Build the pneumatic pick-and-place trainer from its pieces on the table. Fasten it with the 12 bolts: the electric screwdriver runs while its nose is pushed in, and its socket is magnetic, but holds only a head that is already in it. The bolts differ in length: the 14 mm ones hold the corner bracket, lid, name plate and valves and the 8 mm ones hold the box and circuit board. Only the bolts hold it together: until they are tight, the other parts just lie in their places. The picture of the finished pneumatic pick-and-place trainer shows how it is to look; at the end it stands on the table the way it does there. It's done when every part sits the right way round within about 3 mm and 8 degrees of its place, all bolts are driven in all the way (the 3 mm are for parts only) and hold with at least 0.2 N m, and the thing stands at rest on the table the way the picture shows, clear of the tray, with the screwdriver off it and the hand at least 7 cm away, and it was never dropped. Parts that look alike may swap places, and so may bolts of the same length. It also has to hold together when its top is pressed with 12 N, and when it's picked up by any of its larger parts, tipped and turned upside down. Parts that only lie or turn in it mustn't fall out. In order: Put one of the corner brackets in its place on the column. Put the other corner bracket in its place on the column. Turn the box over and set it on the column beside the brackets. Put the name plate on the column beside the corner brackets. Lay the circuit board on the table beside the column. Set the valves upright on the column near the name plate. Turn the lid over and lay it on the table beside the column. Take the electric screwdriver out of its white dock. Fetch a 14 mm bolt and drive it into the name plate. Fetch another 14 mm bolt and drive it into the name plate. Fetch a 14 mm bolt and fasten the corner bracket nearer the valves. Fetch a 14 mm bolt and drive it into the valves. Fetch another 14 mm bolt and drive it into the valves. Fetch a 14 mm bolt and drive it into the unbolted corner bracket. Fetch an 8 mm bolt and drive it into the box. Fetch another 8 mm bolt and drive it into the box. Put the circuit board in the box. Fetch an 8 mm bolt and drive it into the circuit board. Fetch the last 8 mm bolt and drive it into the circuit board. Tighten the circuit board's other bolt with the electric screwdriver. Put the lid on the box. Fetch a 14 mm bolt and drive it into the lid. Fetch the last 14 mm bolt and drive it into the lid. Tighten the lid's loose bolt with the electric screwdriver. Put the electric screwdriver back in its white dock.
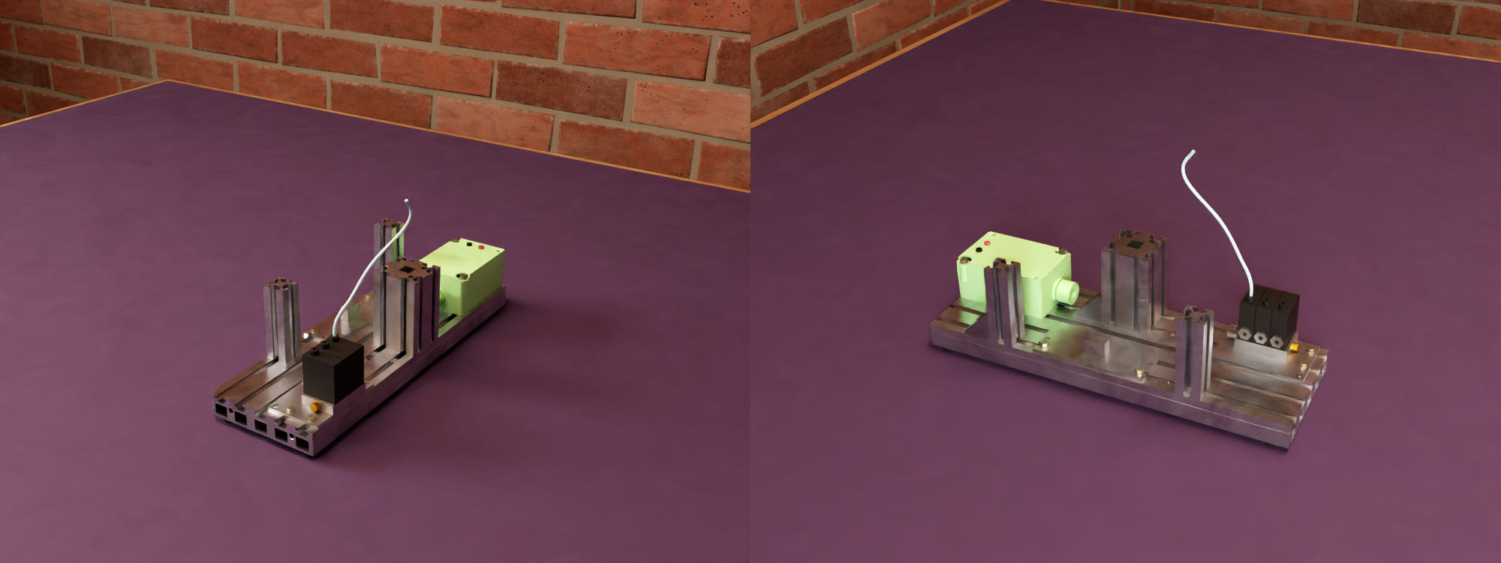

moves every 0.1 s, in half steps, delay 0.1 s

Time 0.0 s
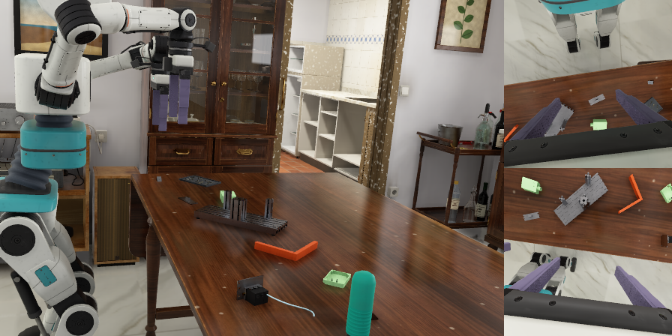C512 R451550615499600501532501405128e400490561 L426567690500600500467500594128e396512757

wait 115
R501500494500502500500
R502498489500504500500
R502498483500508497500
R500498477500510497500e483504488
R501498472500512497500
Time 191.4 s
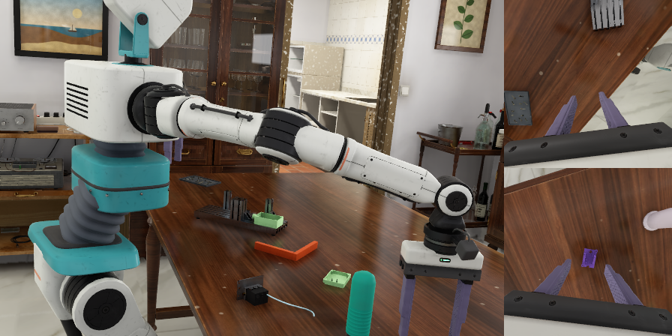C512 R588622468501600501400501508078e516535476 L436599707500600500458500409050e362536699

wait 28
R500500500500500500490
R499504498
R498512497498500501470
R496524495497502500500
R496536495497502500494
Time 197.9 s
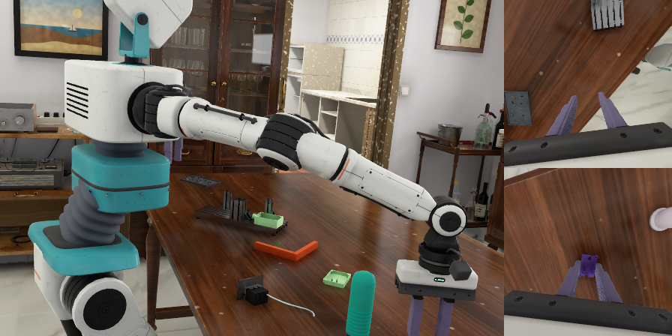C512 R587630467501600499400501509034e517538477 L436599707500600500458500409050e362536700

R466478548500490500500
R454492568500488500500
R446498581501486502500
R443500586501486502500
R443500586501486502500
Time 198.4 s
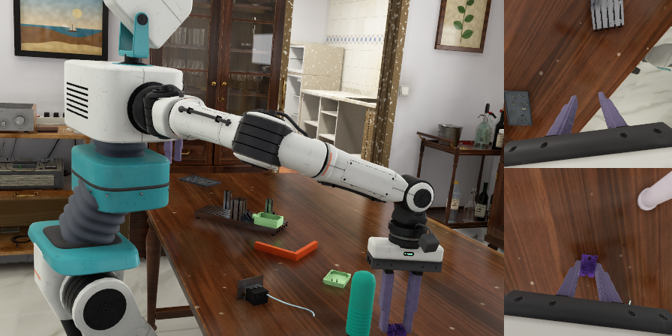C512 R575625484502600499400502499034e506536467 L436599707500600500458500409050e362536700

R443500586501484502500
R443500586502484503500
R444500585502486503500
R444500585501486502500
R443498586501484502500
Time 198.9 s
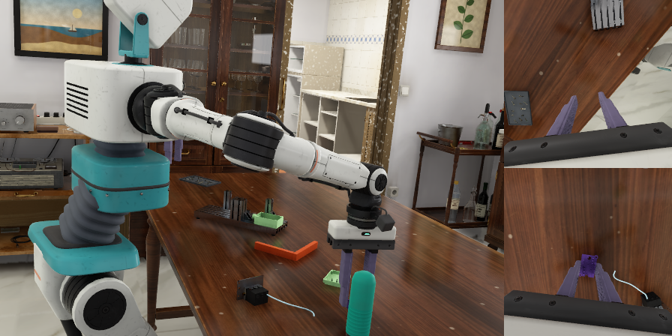C512 R560625507501600499401501485034e502536464 L436599707500600500458500409050e362536700

R441498585501484502500
R443498584501486502500
R444498585501486502500
R445498587501486502500e537490532
R445498587501484502500
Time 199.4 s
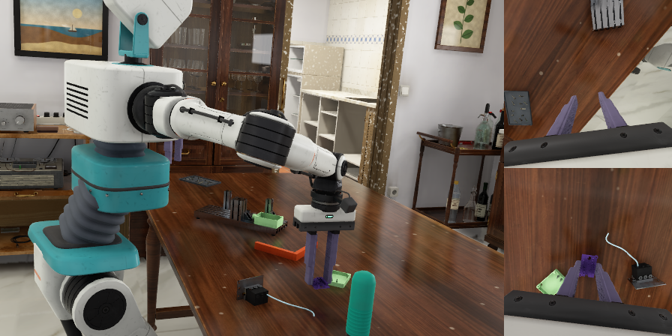C512 R543625533501600499405501469034e510535470 L436599707499600500458500409050e362535700

R443498586503484500500e545486546 L500502500
R443498586502486499500 Le500502500
R444496585500486500500e551486564
R443498584501486502500 Le500506500
R443498586501484502500e549484584
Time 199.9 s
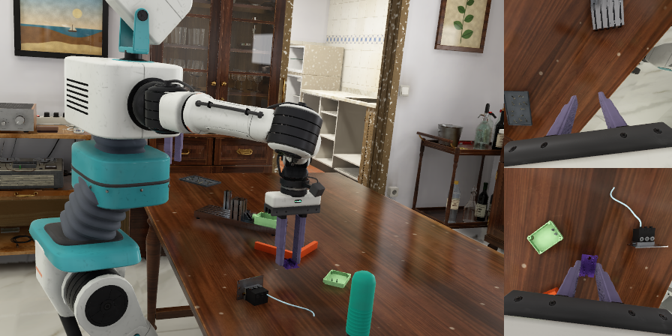C512 R529624555501600500409501457034e521533482 L436599707500600500458500409050e362534700

R441500585501484502500 Le500510500
R444498585503486500500e539484598
R442502582501486502500
R446496584501486502500
R443500584501486502500e517502605
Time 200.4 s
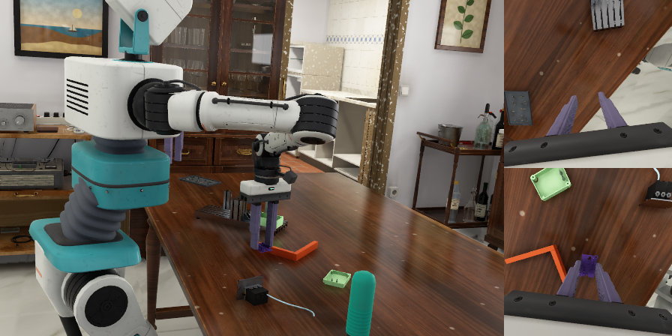C512 R513624578500600500416500445034e533530508 L436599707500600500458500409050e362534700

R444498585503484500500
R444496585502484499500
R444496585500486500500
R444498585501486502500e485502602
R446498584501484502500
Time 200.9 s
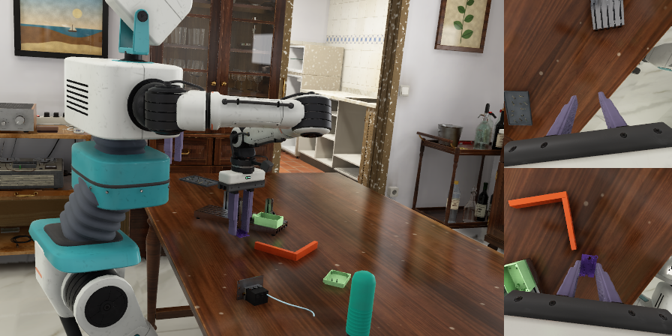C512 R497623601500600500425500434034e534532538 L436600707499600500458500409050e362534700

R448498580503486500500
R453504571503488500500
R468522550501492502500
R480534530501494502500
R492532513
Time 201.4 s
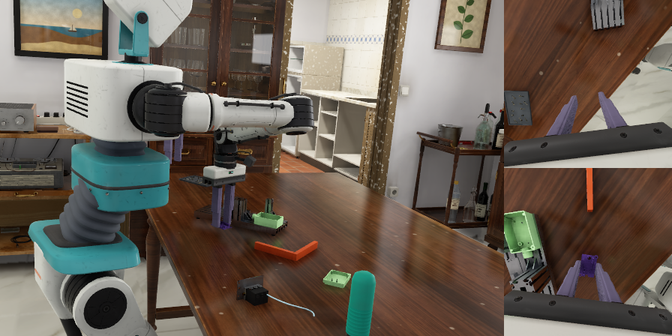C512 R486626619500600500432499426034e527535561 L436600707500600500458500409050e362535700

R500524503502500499500
R500512500
hold
hold
hold
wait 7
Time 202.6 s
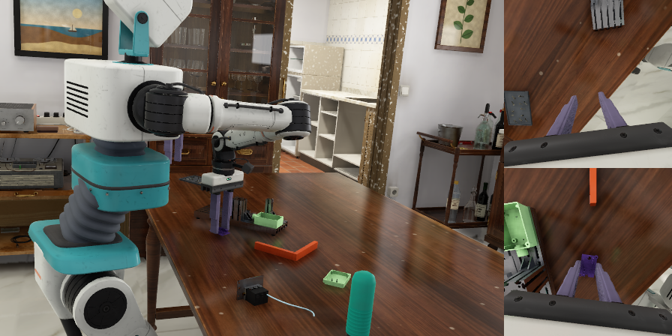C512 R485630620500600501433500426034e526538563 L436600707500600500458500409050e362535700

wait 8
R500502500
R500504500
R500508500
R500512500
R500514500
R500510500
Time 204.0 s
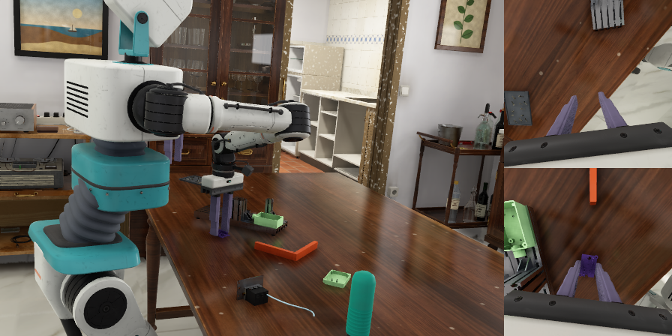C512 R485632620500600500433500426034e526539563 L436600707500600500458500409050e362535700

R501506502
R501504502
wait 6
R500502500
R500500500500500500515
hold
hold
hold
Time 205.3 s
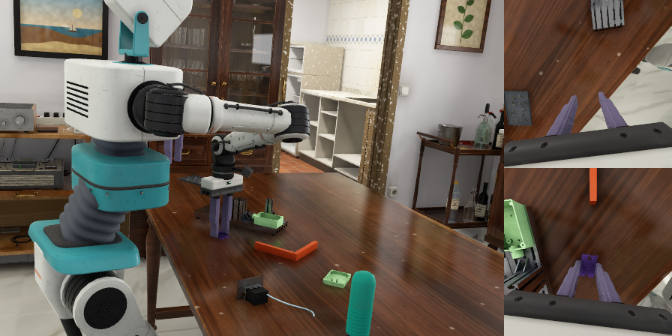C512 R485633620500600500433500426034e526540564 L436600707500600500458500409050e362535700

hold
hold
R500494500
R500486500
R503474500
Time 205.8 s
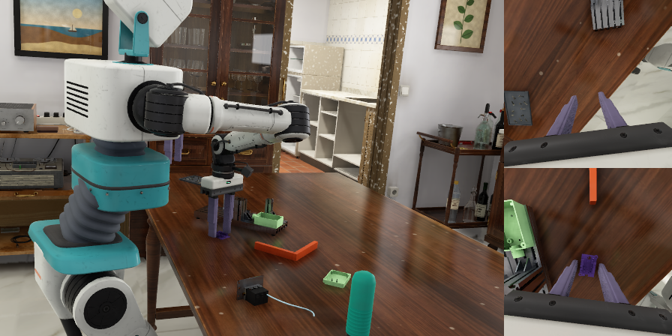C512 R485632620500600500433500426049e526539563 L436600707500600500458500409050e362535700

R502460499
R499458498
R500468500
R500482500
R500492500
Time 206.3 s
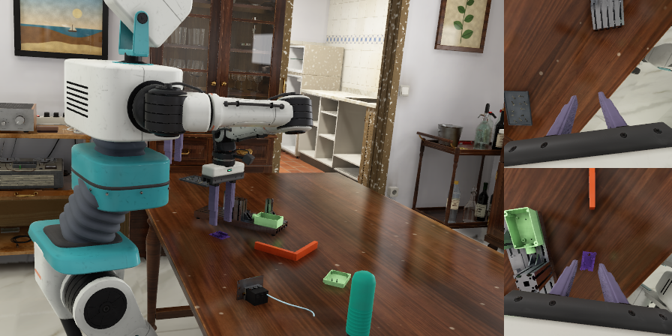C512 R485623620500600500433500426049e527534562 L436600707500600500458500409050e362535700

hold
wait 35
R500500500500500500504
R502500493
R505500484501500502500
R511498464502502503500
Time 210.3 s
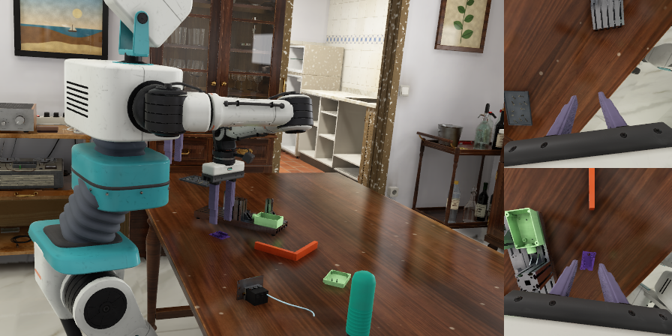C512 R485623619500600500433500426053e527534562 L436600707500600500458500409050e362535700

R518496444504504502500e524488442
R522496426504506502500
R523496415504506505506
R525498408504506505500
R527498407504506505503
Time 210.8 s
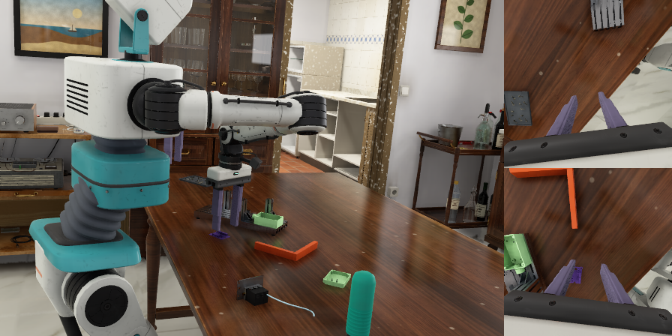C512 R491622600497600505430501429059e534532536 L436600707500600500458499409050e362534699

R526498405504504505500
R525498408502504503503
R527498407502506503500
R529498405502506503503
R526498405502506503500
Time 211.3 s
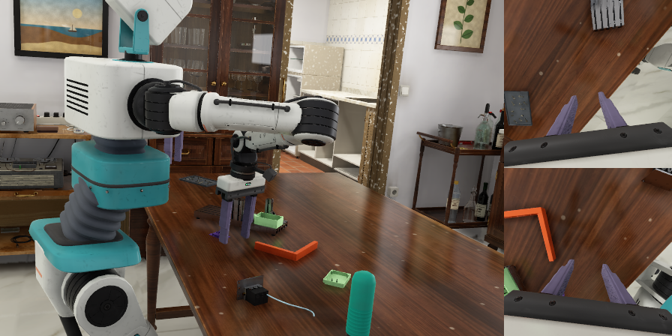C512 R497621577494599509427502432065e532532507 L436600707500600500458500409050e362534699

R526498405504506505503
R526496405504506505500
R524496406502506503503e395522381
R524496406501506504500e384530397
R526496405501506504504 Le500500500
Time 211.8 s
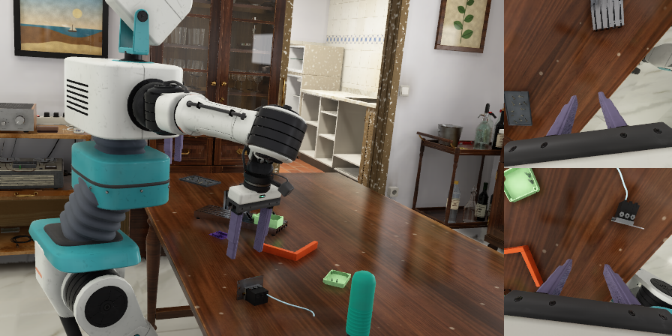C512 R504620551491599514423502436074e509535470 L436600707500600500458500409050e362535699

R527494407502506503500e379526434
R526496405502506503500
R522498413504506505500
R520498424501506504503
R515500444500504503500e456508491
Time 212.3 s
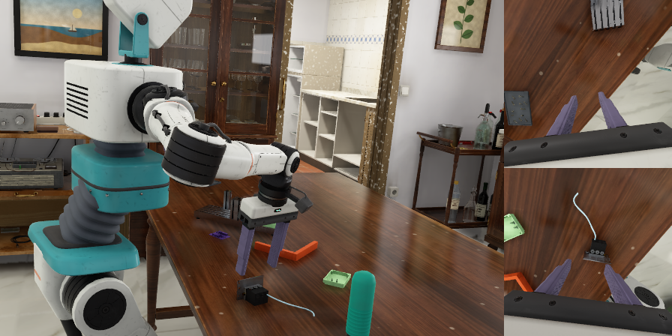C512 R511619524488597520419502442081e474542452 L436600707500600500458500409050e362536700

R511500464
R505500481500500500500
hold
hold
hold
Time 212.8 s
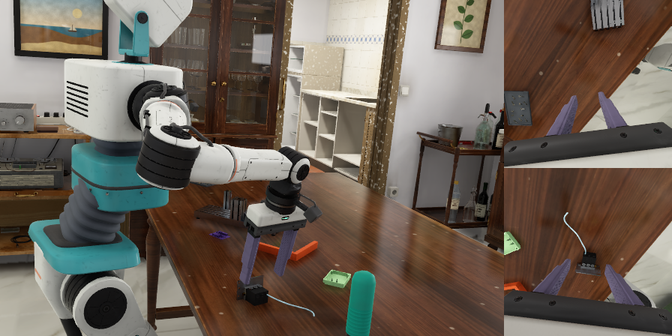C512 R513619517487597520418501442081e470543451 L436600707500600500458500409050e362535700

hold
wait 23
R500502500500500500489
R498508501
R497516502501500502469
R495528504
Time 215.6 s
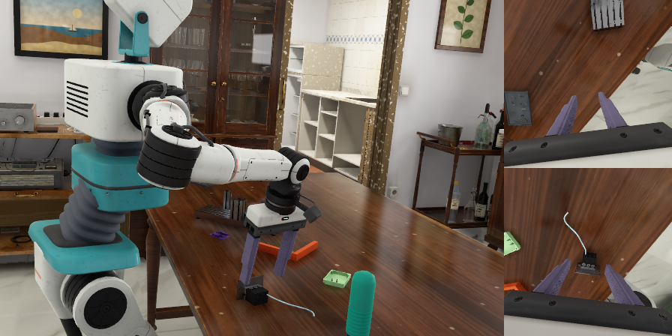C512 R513620517487597520418501442072e470542451 L436600707500600500458500409050e362535700

R494538505501502502497
R495538506
R495530506e508504501
R496522505 Le500498500
R497518502e504502502
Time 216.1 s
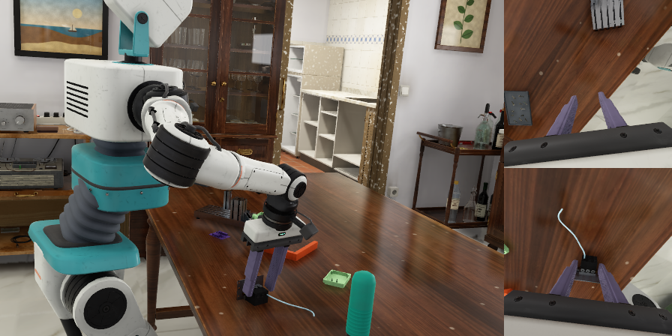C512 R512628519486597521418500443048e473542452 L436600707500600500458500409050e362536700

R498510501
hold
R500500500
R498500501500500500460
R500500500500500500460
R500500500500500500460
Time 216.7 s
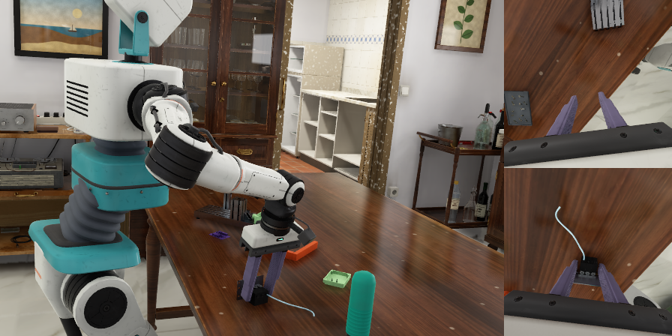C512 R511631519486597521418501443048e474542452 L436600707500600500458500409050e362535700

hold
hold
R500500500500500500490
R500500500500500500490
R500500500500500500490
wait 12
R500494500
R500484500
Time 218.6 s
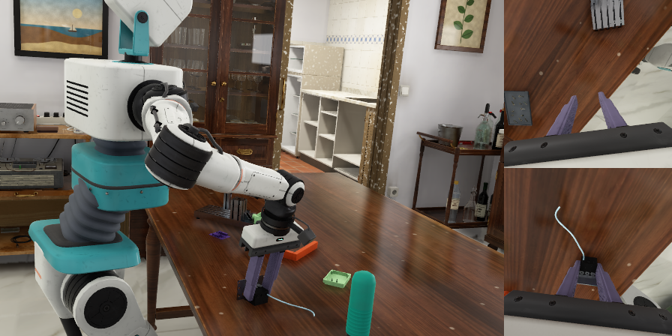C512 R511630519486597521418501443035e474542452 L436600707500600500458500409050e362535700

R499472506498502501500
R501458514494510502500
R503456530490522503500
R500464550482536506500
R500470563476546508500 L503498498500502500500
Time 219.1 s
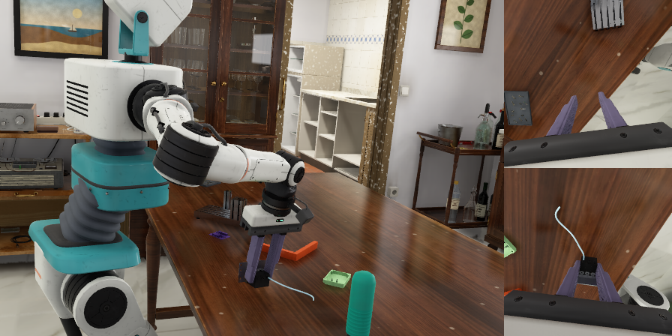C512 R511621524487598517411496454035e476541453 L436600707500600500458500409050e362535700

R502470569473552508500 L510496493500506497500
R502468572473556508500 L518492481500510493504
R500468573473558508500 L530486467497518490500
R498468574473556508500e608458599 L542478453496526485503
R498468574473556508500 L557472439494532479500
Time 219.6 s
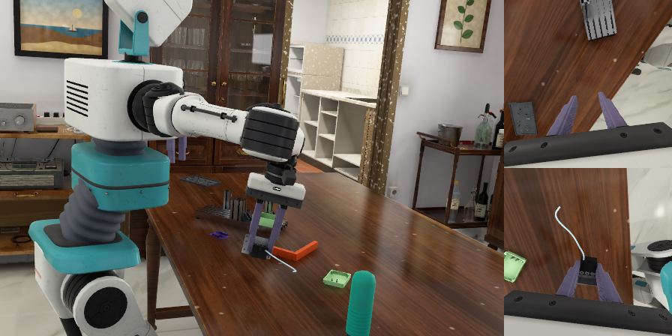C512 R511613543483598498402483505035e509534470 L441597702505600499449502414050e363535700

R497470575473556508500e575460609 L564468432493536478504
R496468574473556508500 L567468426493538478500
R498464574472556506500 L569466425495538476500
R497466575473554508500 L566466425493540475500
R497468575473554508500 L566466425492540476500
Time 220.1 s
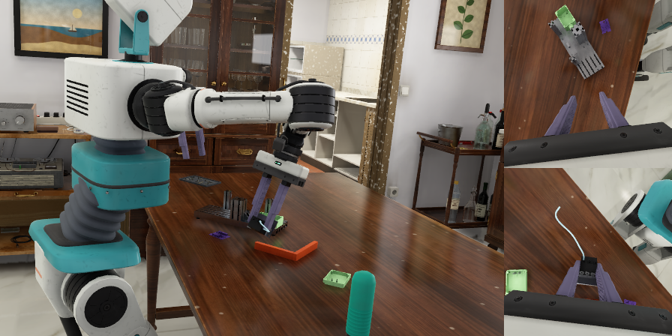C512 R511604564470594483420485559035e529523499 L459588682524596489423512437054e369534702

R497468575473556508500e516478591 L566466425492538476505
R498466577473556508500 L566466425493538475503
R497466578472554506500 L566464425493540475500e549500508
R496466581472554506500 L566462425495540476500
R498466580473554508500 L564462426493538478500
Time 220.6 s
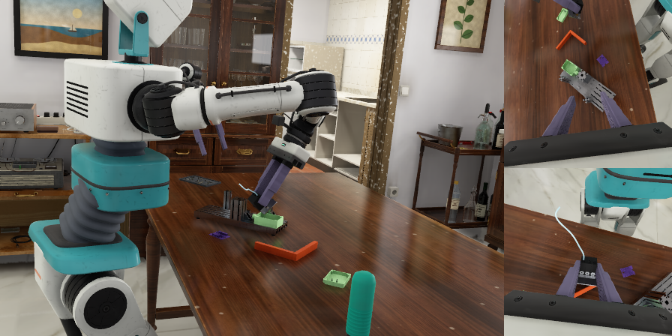C512 R510595585453586479462502592035e533519525 L477579662537588471409528468059e381535704

R498466580473556508500 L565462423492538476500
R498468580472556509500 L565464423493538475500
R499468578472554509500 L562464426493538475500
R498468577473554508500e486494558 L557468429493536478500
R496468571475550507500 L550480434495530481500
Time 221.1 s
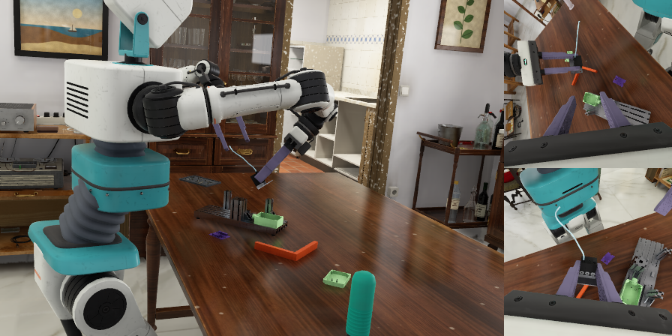C512 R510585608436576486511527595035e532519544 L494569641541577451412547499057e399537704

R497474562481542505500 L542498443498520487500
R499482548485532504500 L533512457497512492500
R501488532490520503500 L522518473
R501494517494512502500 L510516487
L504506495
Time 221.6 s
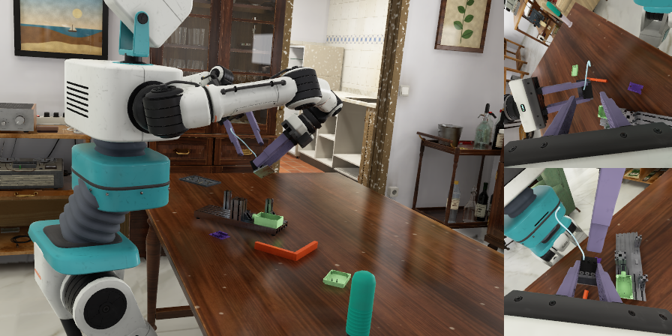C512 R509580621430572495539543582035e528519555 L504570629540572444416554510057e413541700

hold
hold
hold
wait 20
L500502500502500499495
L504506495
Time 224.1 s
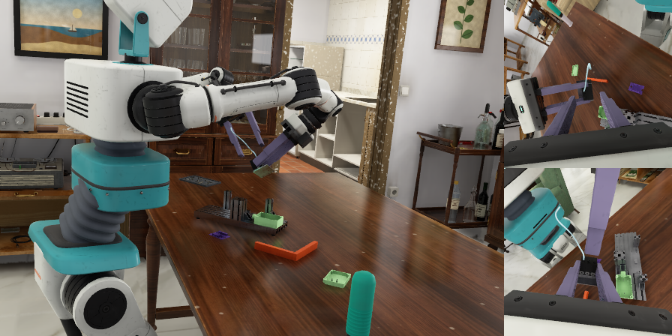C512 R509580621430572496539543582035e528519555 L504570629540572444417554510057e413541700

L507512490500500500481
L514522482501500502500
L519528475504500502490e526498491
L516528475
L513524480
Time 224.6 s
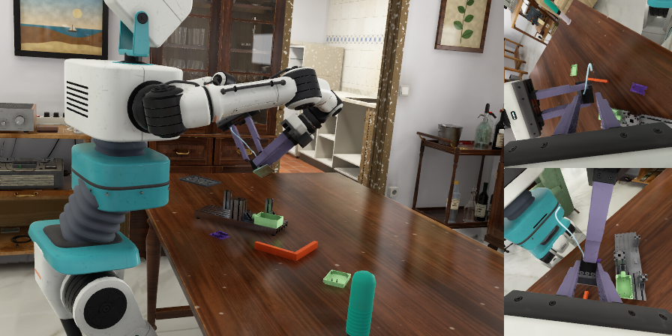C512 R509580621430572495539543582035e528518555 L507575624540574445416553511036e418542698

R498500501 L510520487
L508514491
L502508493
L500502497
hold
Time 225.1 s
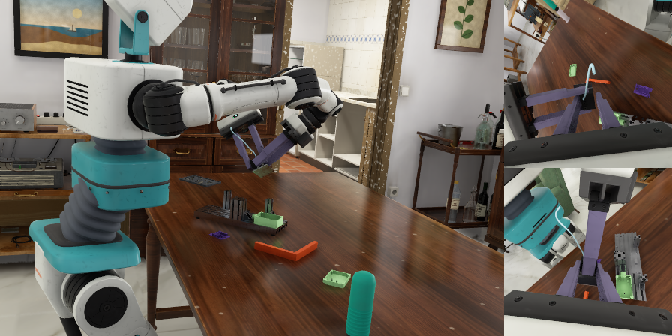C512 R509580621430572496539543582035e528518555 L509579621540574445416553511036e420543697

L500500500500500500464
hold
hold
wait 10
R500500500500500500514
R500500500500500500509
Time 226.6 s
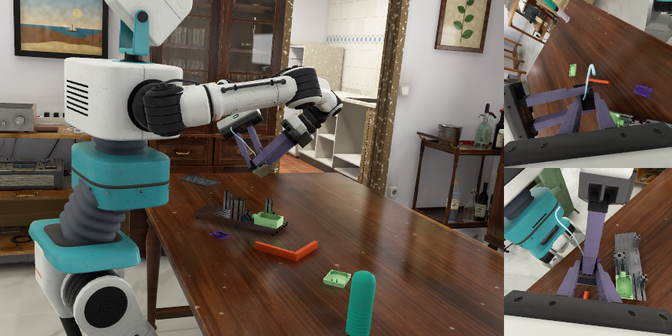C512 R509580621430572496539543582035e528518555 L509580621540574445416553511027e420543697

hold
hold
R502500499
R506494501
R513486500500500500506
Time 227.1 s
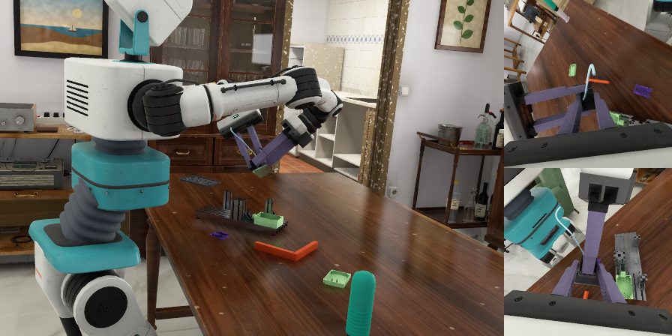C512 R510580621430572496539543582044e528518555 L509580621540574445416553511027e420543697

R524474502
R537462502500500500517
R541458501
R538460501500500500517
R527470502
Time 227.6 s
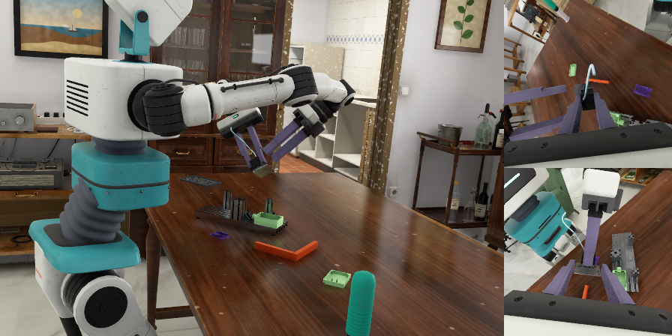C512 R518571622430572496539543582064e527518559 L509580621540574445416553511027e420543697

R517482502
hold
hold
R500500500
hold
hold
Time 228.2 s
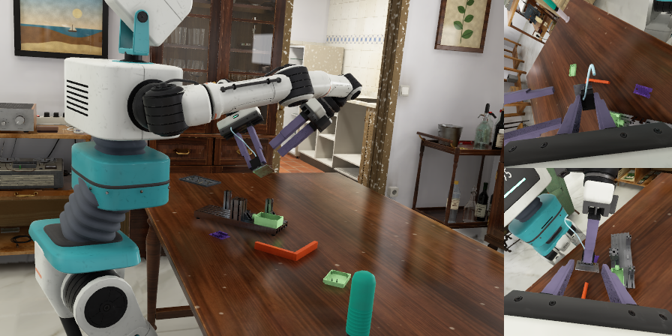C512 R521567622430572496539543582064e525518563 L509580621540574445416553511027e420543697

hold
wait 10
R502502496499498498500 L498500504501496502500
R506506488500496497500 L495504506501492504500
R513512475504494492500 L488512514502486509500
R523520457505492486500 L480520523502476513500
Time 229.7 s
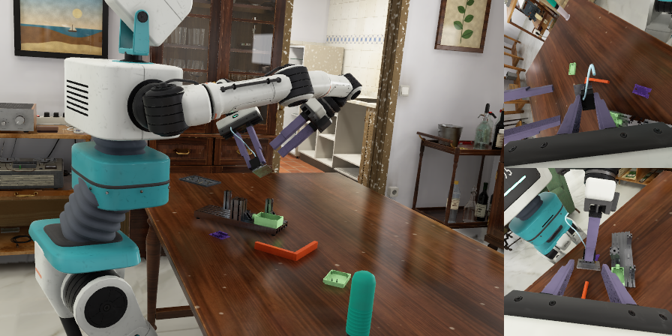C512 R522568620432573495538542583064e526517560 L508580622540575448415551508027e419542698

R531528441507488482500 L472526529505466519500
R536536428509482478500 L465534539507458525500
R541538419509480476500 L459540546506452528500
R544538416509480476500 L455542547507450530500
R545538418509480476500 L454542545507450530500
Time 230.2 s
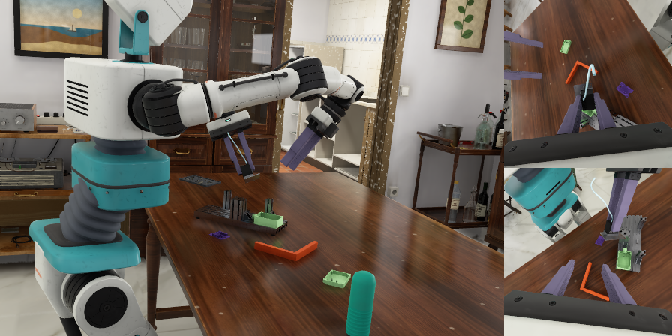C512 R530576604446584492533530589064e530512543 L500588631540585464408535480027e414540700

R547538419509480476500 L454540545507450530500
R545538418509480476500e497490417 L451540545506448531500
R545540418508480474500 L451540545506448531500e503490500
R545538418508482474500e490502414 L450540543509450531500
R544536419509482476500 L450538543509450531500e508496497
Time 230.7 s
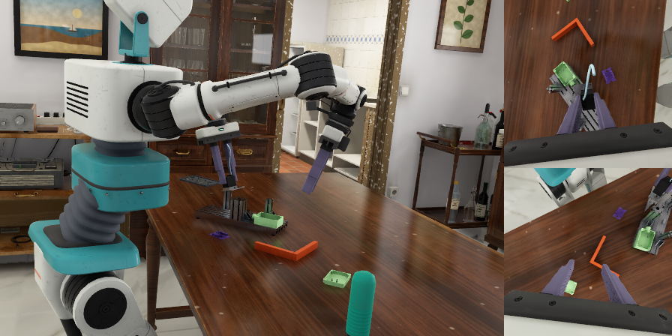C512 R544589579472596492519514597064e530511515 L486601645523597488424511436027e413536701

R543534422509480476500e488524408 L450538540507450530500
R542538420507480477500 L452542539508454527500
R542534426507482477500 L463544531506464521500
R534524439507486480500 L476548518504476515500
R525518456505490486500 L487548510502488509500
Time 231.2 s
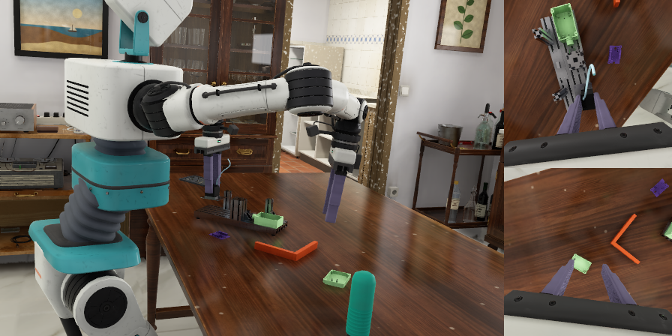C512 R555597560493600497505503600064e526517495 L475611654503600499453501412027e413539700

R517512472501492492500 L498536504501496502500
R509508483501496494500 L500520500
L500506500
hold
hold
